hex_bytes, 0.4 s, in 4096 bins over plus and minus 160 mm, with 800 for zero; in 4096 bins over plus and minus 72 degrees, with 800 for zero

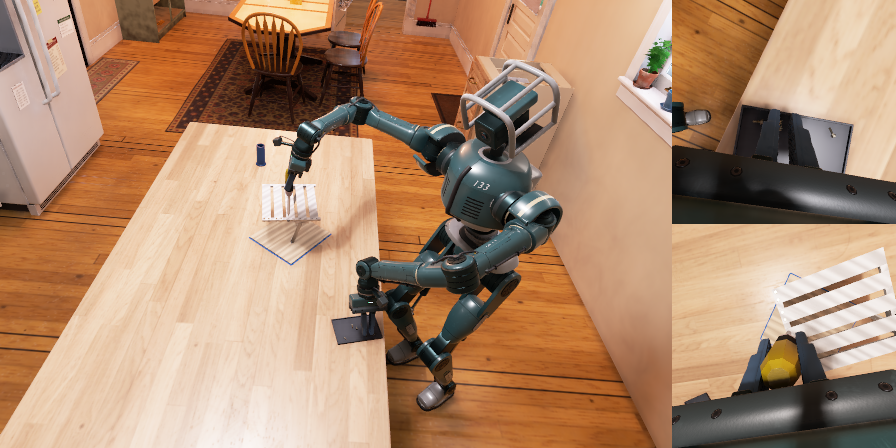R -85 890 1255, -29 96 -1, 0 1 100, 28. L 201 1143 852, 9 90 -43, -98 0 -20, 12. Base. Camera 1180, 6 64 76, 100 -9 0

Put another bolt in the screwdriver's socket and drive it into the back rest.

7FF80181E7FB8037FEDE27EB7FC82C800800800E4D800800800
